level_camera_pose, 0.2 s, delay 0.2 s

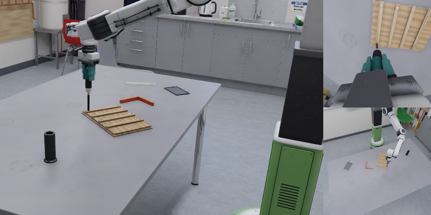R -312 489 1717, 0 100 1, 80 0 -60, 31. Base. Camera 682, 2 34 94, 100 -7 0
R422622679500600501580500440031 B500500500

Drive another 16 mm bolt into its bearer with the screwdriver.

R424622677496600505580506441000
